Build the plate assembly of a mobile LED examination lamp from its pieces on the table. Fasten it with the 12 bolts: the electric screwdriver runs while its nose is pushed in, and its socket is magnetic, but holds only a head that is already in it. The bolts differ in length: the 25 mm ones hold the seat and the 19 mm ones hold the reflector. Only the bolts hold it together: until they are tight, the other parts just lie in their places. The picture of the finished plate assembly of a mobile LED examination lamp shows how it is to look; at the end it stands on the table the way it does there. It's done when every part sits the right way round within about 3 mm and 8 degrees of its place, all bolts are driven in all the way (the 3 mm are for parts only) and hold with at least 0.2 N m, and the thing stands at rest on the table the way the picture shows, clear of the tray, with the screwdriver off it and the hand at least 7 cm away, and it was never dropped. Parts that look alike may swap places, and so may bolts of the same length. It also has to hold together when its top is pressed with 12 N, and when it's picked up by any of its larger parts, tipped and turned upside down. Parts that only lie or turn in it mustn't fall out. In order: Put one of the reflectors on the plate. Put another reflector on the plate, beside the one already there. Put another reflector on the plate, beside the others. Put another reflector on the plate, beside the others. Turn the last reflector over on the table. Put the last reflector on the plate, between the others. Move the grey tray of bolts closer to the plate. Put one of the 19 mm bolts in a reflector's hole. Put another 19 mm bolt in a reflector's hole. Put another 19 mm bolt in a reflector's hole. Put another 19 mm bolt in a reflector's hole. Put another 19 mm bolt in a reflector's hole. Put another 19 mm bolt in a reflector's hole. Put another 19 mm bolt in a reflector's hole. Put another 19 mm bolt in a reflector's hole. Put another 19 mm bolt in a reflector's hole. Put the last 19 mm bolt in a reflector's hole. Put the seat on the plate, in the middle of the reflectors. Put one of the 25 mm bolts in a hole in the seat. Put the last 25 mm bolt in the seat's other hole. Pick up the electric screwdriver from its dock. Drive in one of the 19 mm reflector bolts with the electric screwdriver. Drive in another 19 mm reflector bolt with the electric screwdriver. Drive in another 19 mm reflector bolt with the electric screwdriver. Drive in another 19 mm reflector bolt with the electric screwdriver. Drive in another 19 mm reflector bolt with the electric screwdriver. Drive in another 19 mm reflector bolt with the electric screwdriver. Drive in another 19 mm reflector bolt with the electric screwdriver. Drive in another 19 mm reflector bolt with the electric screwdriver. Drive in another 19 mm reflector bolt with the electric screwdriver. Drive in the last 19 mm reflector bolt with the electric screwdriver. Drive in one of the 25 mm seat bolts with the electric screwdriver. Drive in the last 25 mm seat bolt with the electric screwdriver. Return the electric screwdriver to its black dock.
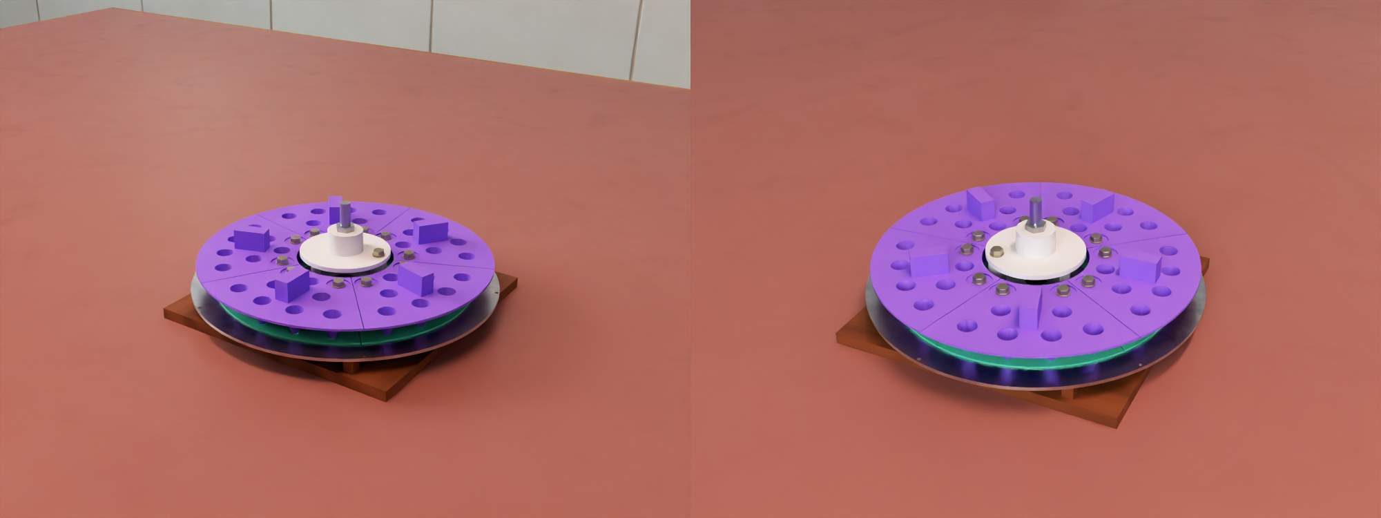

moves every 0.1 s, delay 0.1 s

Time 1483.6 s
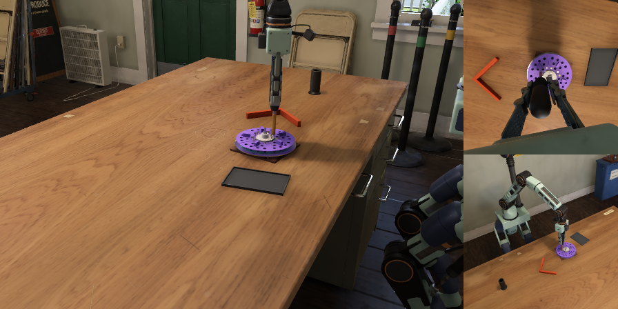C525 R528587541500600501497501400032e606476535

hold
R500504500
R500504500
hold
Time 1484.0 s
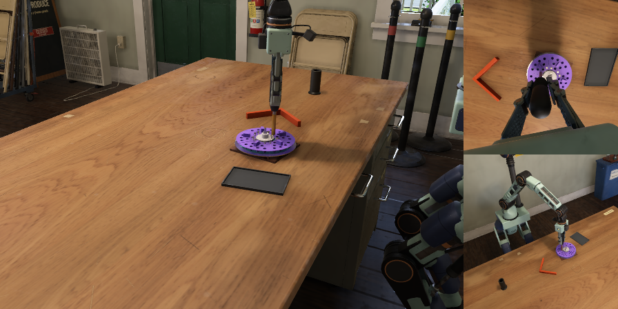C525 R528587541500600501497501400032e606476535

R500504500
hold
hold
hold
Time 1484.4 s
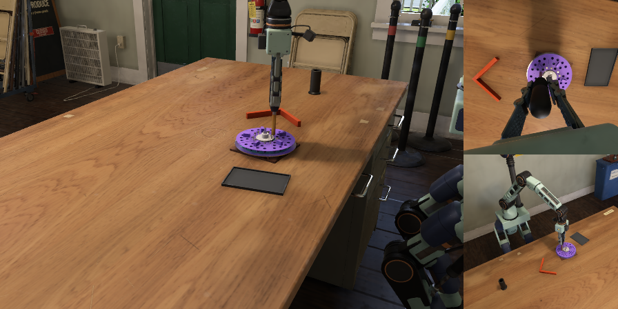C525 R528587541500600501497501400032e606476535

R500504500
hold
hold
hold
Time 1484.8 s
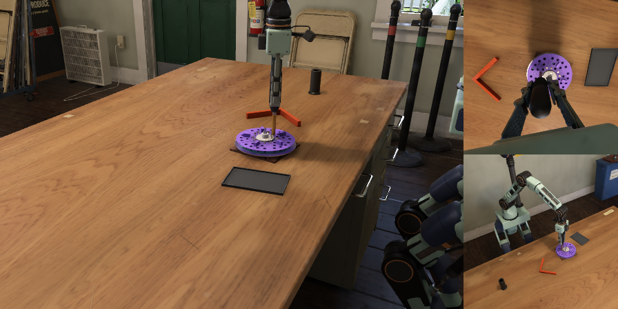C525 R528587541500600501497501400032e606476535

hold
hold
R500504500
hold
